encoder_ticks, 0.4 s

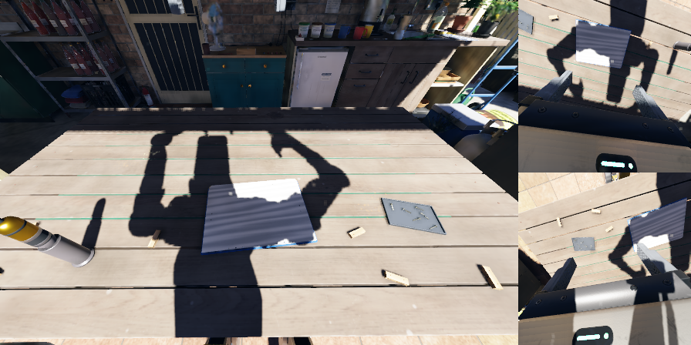R joints 0 125 40 109 -41 107 -139, 281 -291 436, 0 0 -100, 0 100 0, 110. L joints 132 13 -89 68 -53 112 -113, 402 41 472, -1 -1 -100, -6 100 -1, 110. Torso joints 368. Base. Head 1 47. Camera 120 1 481, 68 1 -73, 2 -100 0
2043,3475,2505,3294,1580,3267,464,110,3547,2195,1031,2822,1443,3323,758,110,368,0,0,2048,2059,2583

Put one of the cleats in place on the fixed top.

2043,3475,2506,3294,1580,3268,464,110,3585,2418,921,3017,1494,3232,866,70,368,0,0,2048,2059,2582
